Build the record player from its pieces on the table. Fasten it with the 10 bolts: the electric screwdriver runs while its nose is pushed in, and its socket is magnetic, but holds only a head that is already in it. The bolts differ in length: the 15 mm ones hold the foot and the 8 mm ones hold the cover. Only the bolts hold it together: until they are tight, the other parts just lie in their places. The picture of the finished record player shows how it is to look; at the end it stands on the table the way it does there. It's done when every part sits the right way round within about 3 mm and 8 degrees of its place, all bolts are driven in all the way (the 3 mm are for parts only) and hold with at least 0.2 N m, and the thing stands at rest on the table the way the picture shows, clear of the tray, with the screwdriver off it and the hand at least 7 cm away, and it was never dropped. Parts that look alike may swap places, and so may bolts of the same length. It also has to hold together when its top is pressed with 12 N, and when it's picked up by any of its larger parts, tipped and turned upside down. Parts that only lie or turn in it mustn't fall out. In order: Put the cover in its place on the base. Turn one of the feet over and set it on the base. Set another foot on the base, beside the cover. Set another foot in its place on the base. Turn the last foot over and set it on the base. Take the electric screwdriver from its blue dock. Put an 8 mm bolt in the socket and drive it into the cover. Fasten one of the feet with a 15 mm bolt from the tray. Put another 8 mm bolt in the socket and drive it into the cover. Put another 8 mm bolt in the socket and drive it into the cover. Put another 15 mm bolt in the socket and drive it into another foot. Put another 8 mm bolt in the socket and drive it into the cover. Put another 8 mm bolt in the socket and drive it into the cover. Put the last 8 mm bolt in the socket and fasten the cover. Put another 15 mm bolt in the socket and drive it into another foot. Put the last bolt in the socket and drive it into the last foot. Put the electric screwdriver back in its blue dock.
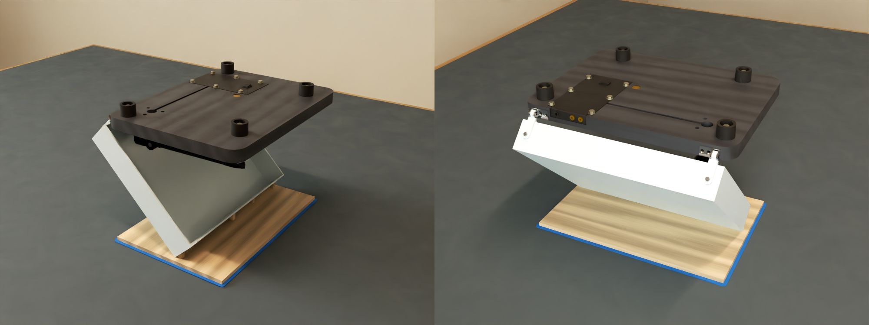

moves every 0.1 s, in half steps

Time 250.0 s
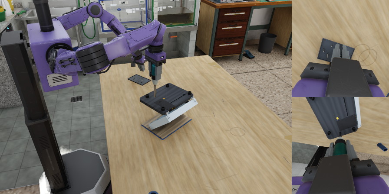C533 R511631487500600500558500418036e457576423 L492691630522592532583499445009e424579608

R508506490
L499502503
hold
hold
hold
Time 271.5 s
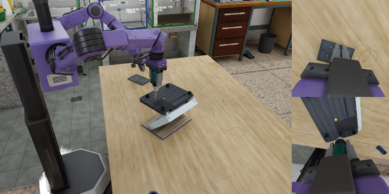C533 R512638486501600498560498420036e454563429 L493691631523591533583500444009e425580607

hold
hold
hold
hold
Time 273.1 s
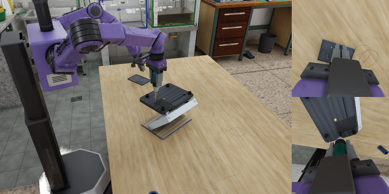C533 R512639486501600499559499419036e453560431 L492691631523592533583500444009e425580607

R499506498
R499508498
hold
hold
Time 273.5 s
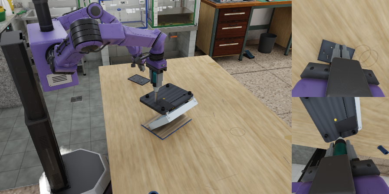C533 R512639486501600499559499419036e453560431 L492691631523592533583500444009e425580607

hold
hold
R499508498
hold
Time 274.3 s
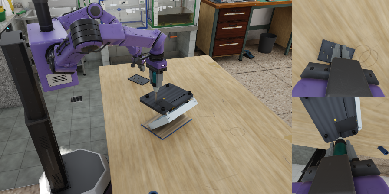C533 R512639486501600499559499419036e453560431 L492691631523592533583500444009e425580607

hold
R499508498
hold
hold
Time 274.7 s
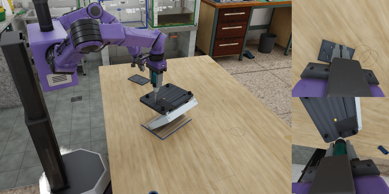C533 R512640486501600499559499419036e453561431 L492691631523592533583500444009e425580607

hold
R499508498
hold
hold
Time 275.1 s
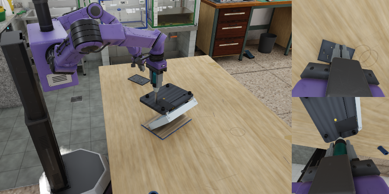C533 R512640486501600500559499420036e453561431 L492691631523592533583500444009e425580607

hold
hold
R500508500
hold
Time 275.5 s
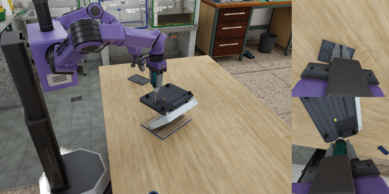C533 R512640486501600500559499419036e453561431 L492691631523592533583500444009e425580607

hold
hold
R499508498
hold
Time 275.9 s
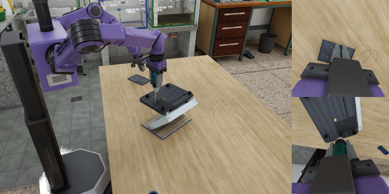C533 R512640486501600499559499419036e453561431 L492691631523592533583500444009e425580607

hold
hold
hold
hold
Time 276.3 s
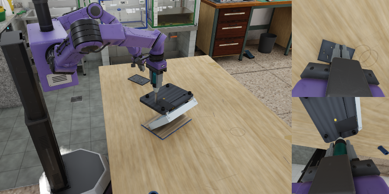C533 R512640486501600500559499419036e453561431 L492691631523592533583500444009e425580607

hold
Re447342725
hold
hold
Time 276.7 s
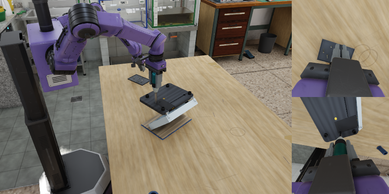C533 R510640485500600498561498420036e450551440 L493691630523591534583500444009e425580607

hold
hold
hold
hold
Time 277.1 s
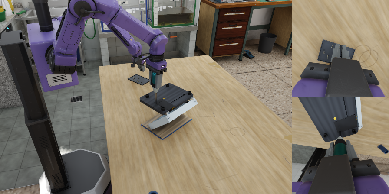C533 R511640485499600498559499419036e446541459 L492691631523592533583500444009e425580607

hold
hold
hold
hold
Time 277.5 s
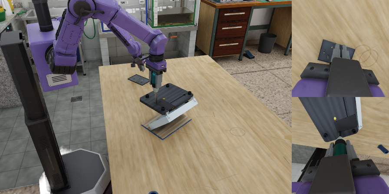C533 R511640485499600498559499419036e446541459 L492691631523592533583500444009e425580607

hold
hold
hold
hold
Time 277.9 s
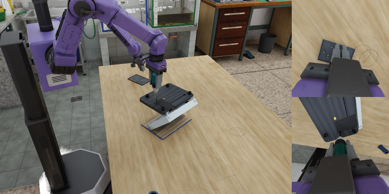C533 R511640485499600499559499419036e446541459 L492691631523591533583500444009e425580607

hold
hold
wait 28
R504504502 L503504501
R504498502 L502508499
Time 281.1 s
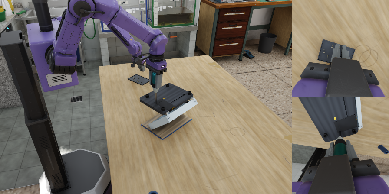C533 R511640485499600498559499419036e446541459 L492691631523591533583500444009e425580607

R504488502 L502516499
R504474502 L502528499
R504460502 L500538500
R502448503 L499546498
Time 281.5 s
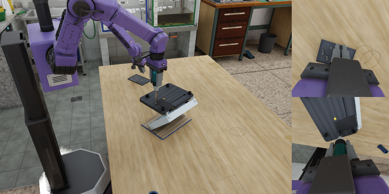C533 R512637485500600499558500419036e445540459 L493696631522592533583500444009e426583607

R499446503 L499544498
R497456502 L498540497
R500470500 L500530500
L500522500
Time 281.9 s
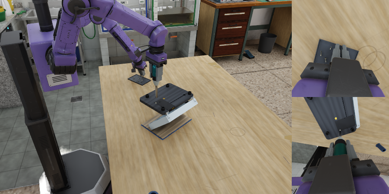C533 R511631486500600499558499419036e442539458 L492701631523592533583500444009e428587606

L500514500
hold
hold
hold
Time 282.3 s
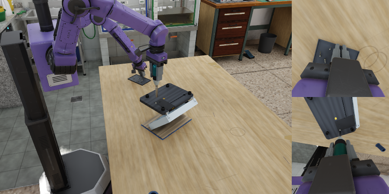C533 R512630485500600499558499419036e441538458 L492703631523592533583500444009e428589606

hold
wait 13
L500504500
L500508500500498500500
L498510501
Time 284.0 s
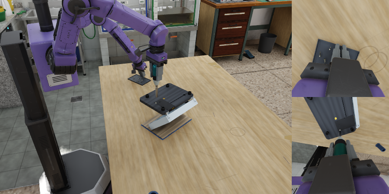C533 R512630485500600499558499419036e441538458 L493703631523592533583500444009e428589606

L498512501
L498510501
L500508500
L500506500
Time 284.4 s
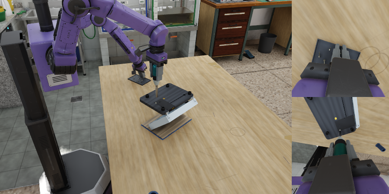C533 R512630485500600499558499419036e441538458 L493705631522592533583500445009e429591606

L500506500
hold
L500506500
hold
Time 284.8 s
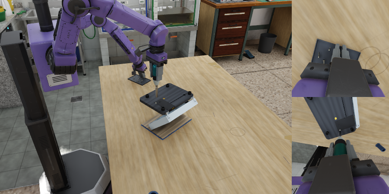C533 R512630485500600499558499419036e441538458 L493706631522591534583500445009e429591605

hold
L498500501
hold
hold
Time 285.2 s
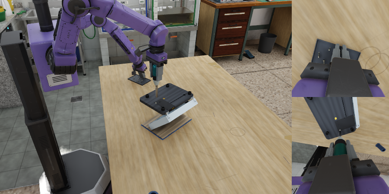C533 R512630485500600499558499419036e441538458 L493706631522592533583500445009e429591605

hold
hold
hold
L500500500
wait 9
L500500500500500500492
hold
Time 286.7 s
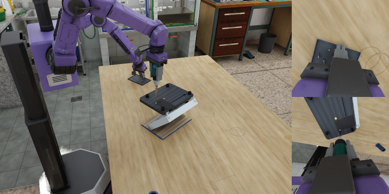C533 R512630485500600499558499419036e441538458 L493705631522592534583500445001e429591605

hold
L498500501
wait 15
L500496500
L499494498500502500500
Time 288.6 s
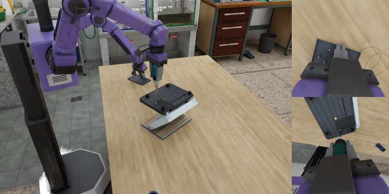C533 R512630485500600499558499419036e441538458 L493705631522592534583500445002e429591605

L503488493500508500500
L506486481500520500500
L514488467498536501500
L521492452498554501500
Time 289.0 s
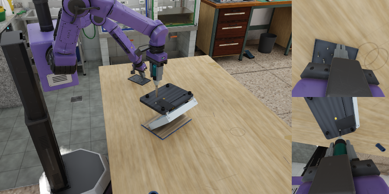C533 R512630485500600499558499419036e441538458 L494704628525592531577500436002e428589605

L527498440498566501500
L527502440499566498500
L521506449501556497500
L514506464501540497500
